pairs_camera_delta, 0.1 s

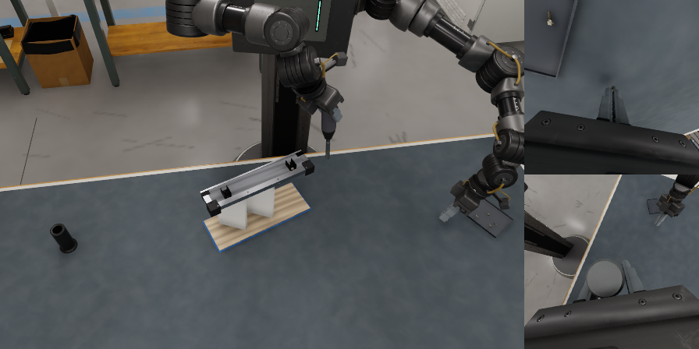R 167 -152 1064, 45 33 83, 66 51 -56, 37. L 531 121 1262, -41 64 66, -50 44 -74, 2. Base. Camera 1099, 1 -62 -78

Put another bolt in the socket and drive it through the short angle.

R: position x=+49 y=+1 z=+21 rotation rx=+2.0 ry=-0.1 rz=+0.7 grip=-10 | L: position x=-31 y=-3 z=-2 rotation rx=-9.1 ry=+5.6 rz=+15.2 grip=-2 | base forward=+0 left=+0 turn_left=+0.0
